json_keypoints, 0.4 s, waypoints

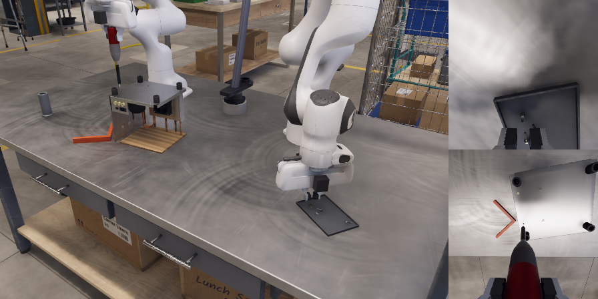R 446 -170 1133, 0 -1 -100, 0 100 -1, 34. L 436 548 800, 1 0 -100, -72 69 0, 12. Camera 1266 853 1408, -71 -51 -48, -58 81 0
{"right": {"points": [446.1, -168.9, 1252.5, 446.2, -196.9, 1132.7, 446.1, -142.8, 1132.3]}, "left": {"points": [434.8, 547.6, 920.1, 424.0, 559.1, 800.1, 447.1, 536.9, 800.2]}}

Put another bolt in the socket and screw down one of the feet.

{"right": {"points": [444.9, -168.7, 1241.8, 444.9, -179.8, 1121.9, 444.9, -159.5, 1121.7]}, "left": {"points": [434.5, 546.4, 903.5, 424.1, 558.3, 783.4, 446.7, 535.5, 783.5]}}
